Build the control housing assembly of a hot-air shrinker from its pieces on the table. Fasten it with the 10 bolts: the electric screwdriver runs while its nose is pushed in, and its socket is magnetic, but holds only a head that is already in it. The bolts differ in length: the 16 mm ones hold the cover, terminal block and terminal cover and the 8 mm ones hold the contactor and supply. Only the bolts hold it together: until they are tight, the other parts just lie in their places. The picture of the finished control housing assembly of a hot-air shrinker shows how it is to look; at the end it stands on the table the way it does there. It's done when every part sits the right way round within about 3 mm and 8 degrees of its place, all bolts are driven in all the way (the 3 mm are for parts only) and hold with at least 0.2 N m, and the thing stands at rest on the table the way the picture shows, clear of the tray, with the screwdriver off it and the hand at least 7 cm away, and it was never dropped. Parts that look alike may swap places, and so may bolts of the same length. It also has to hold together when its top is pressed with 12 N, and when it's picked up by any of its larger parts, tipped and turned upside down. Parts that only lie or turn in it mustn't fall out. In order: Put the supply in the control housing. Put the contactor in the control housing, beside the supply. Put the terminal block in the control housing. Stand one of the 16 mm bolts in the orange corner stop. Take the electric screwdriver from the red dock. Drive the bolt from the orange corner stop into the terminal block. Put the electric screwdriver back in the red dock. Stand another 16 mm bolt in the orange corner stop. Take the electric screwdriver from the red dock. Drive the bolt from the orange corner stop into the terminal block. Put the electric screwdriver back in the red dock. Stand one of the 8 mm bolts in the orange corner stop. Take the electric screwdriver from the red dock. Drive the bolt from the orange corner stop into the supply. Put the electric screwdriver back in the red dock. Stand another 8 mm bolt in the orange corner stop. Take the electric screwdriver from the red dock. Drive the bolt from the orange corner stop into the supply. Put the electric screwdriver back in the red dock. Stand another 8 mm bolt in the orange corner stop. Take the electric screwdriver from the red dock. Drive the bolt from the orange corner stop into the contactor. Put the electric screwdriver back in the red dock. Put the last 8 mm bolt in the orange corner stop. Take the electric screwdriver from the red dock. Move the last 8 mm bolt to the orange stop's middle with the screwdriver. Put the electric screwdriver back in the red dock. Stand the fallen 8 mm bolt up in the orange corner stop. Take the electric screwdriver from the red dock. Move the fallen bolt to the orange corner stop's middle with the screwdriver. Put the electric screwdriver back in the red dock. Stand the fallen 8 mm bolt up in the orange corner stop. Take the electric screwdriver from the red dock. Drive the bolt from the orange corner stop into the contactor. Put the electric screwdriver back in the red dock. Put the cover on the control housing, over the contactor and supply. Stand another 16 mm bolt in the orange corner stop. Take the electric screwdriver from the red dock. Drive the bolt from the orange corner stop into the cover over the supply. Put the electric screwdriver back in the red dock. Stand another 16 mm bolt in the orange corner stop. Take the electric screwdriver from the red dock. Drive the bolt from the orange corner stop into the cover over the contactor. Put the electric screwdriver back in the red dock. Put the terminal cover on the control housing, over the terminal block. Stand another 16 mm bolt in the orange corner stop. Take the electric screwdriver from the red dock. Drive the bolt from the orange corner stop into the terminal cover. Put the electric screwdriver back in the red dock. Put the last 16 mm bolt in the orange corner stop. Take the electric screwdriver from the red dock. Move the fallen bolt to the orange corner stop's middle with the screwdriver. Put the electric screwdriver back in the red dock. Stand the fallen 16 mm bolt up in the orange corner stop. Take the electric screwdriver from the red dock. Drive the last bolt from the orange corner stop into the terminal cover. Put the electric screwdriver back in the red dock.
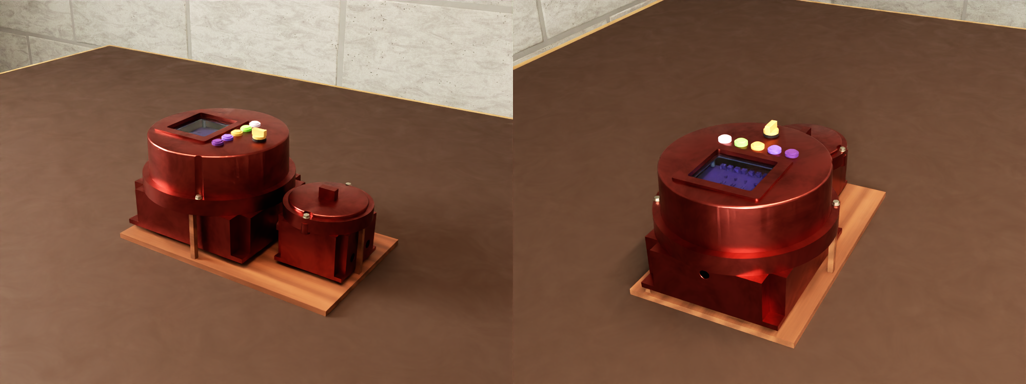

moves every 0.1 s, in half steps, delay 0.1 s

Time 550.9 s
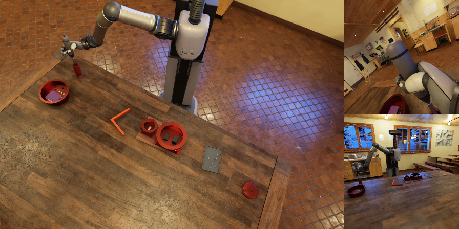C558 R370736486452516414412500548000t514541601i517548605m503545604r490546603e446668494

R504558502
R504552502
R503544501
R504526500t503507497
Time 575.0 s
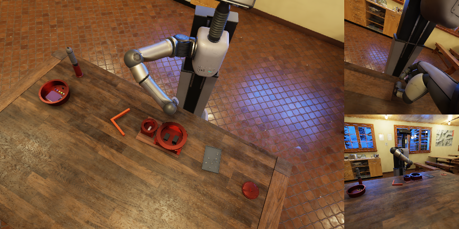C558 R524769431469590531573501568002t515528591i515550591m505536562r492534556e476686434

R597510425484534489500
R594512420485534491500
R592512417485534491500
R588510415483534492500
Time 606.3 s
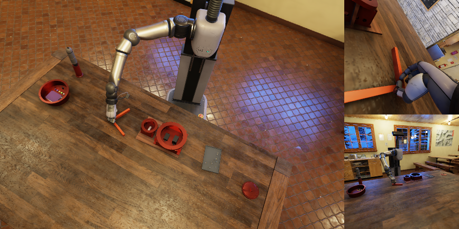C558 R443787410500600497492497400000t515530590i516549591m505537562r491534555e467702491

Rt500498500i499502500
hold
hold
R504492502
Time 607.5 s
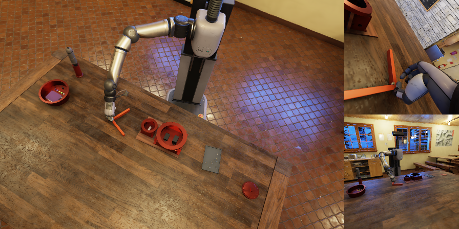C558 R442781410500600497492497400003t515528590i515551591m505537562r491534555e466698492

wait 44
Rt500499502i500501502m500500501
Rt500493508i499509509m499500510r500499504
Rt500481514i498522514m498508527r500501521
Rt501468512i501531511m497532540r498522542
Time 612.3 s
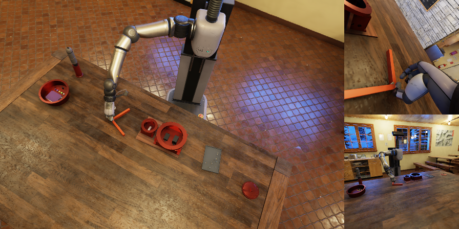C558 R442781410500600497492497400006t515526593i515554595m505536565r491534556e466698493

Rt499471506i502525504m498551532r498546542
Rt498479500i504513499m500545516r497554525
Ri503506498m501526502r500533506
Rm501509499r501515498
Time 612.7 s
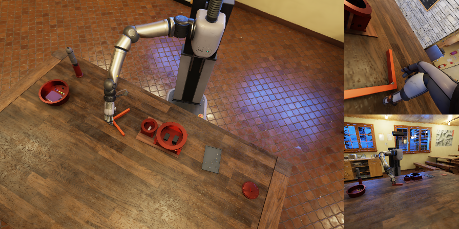C558 R442781410500600497492497400076t514494604i516586605m503580606r489572604e466698493

Rr501507498
hold
hold
Rr500501500
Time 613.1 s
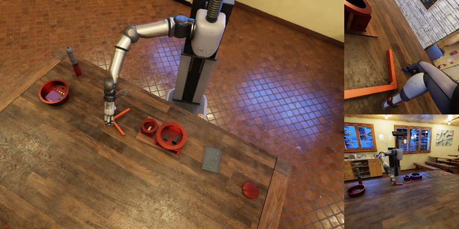C558 R442781410500600497492497400081t513490603i517585605m503589605r490589602e466698493

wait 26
R503496501500498500500
R504494507499494498500
R507492515500490496500
R509488525501482494500
R513482537502474492500i500503499r500499500
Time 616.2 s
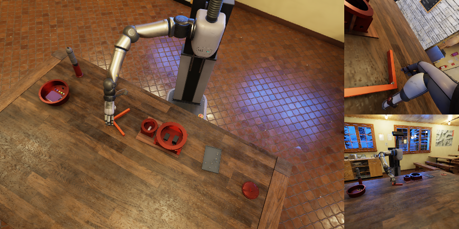C558 R442780411501600496495496400081t513490603i517585605m504589605r490590602e466699494

R515476547501468490500
R518470555502462487500t500501500m500499500r500499500
R518468559502458485500
R521468560502458485500i500501499r500499500
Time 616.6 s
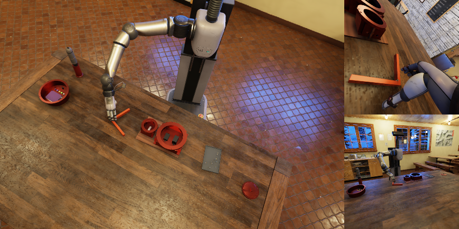C558 R445777419508600498513497401081t513490603i517586605m504589605r490589602e464699501

R521472560503458486500m500499500
R522474559506458487500m500499500
R522476559508458486500
R520476558508458486500t500501500i501502499m500499500r500499500
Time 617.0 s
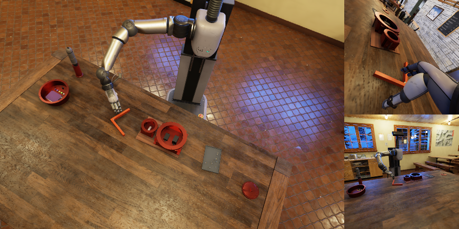C558 R448772429516599503538497408081t513491603i517584606m504588605r490588602e463699507

R518476559509458488500t500501501
R518476559510458489500m500499500
R518478559510458489500i500503499
R519480557510458489500t500501500m500499500r500499500
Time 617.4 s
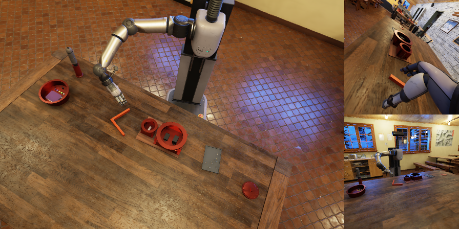C558 R452768440522597513560497420081t513492604i518583606m504587605r490587602e463699509

R517482553513458490500
R516482552514458492500t500501500i500502499m500499500
R513484551514458492500
R511486552512458493500t500501500m500499500r500499500
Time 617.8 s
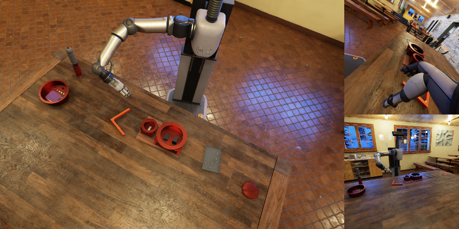C558 R455764450523594525579497439079t513493604i518583606m504586605r490586602e463699509

R508486551513458494500
R504486549514458496500i500503499m500499500r500499500
R501486547516458495500m500499500
R499488543516458495500t499501500m500499500r500499500
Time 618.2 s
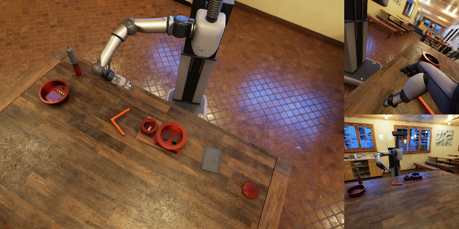C558 R456762460518591537592497461077t513494604i517581607m504585605r490585602e463698508

R494488539515458498500m500499500
R490490537515458498500r500499500
R486490535514458500500i500502498m500499500
R484492531514458500500t500501501i500503499r500499500
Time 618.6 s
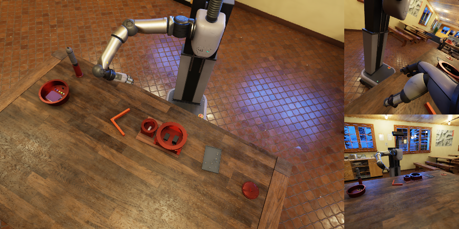C558 R455760468509587549599497486075t512495604i517581607m504584605r490585602e464698505

R478492530514458500500m500499500
R475492527515458502500m500499500r500499500
R472494527515458502500t500501500i500502499m500499500
R469494526515458505500t500501499m500499500r500499500e505484478
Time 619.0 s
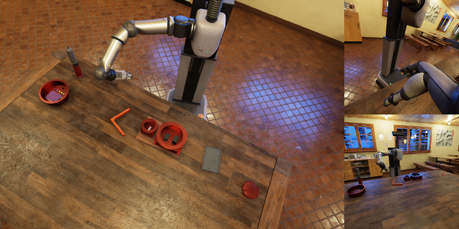C558 R450759474495582557599497512074t512495605i517581607m504583605r490584602e464697502

R465494524513458506500
R464494522513458506500t500501499i500503498m500499500r500499500e505478478
R462496519513456506500t500501500
R461494517512458509500t500503501i500507498m500499500r500499500e505482485
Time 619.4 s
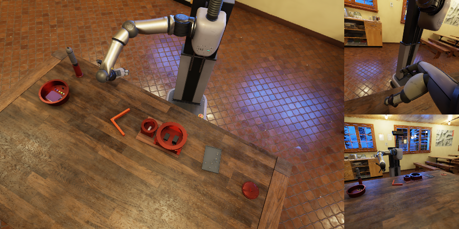C558 R444758478478576560593498537071t512497604i517579607m504583605r490583602e465695498

R461496517512458509500t500508501i500504499m500497500e504482488
R460496515511458510500t500512501i500501500m500496500r500499500e505478490
R458498516511458510500t501515501i500497501m500495501e505480492
R458500516509458511500t500494499i501502499m500501500e505478497
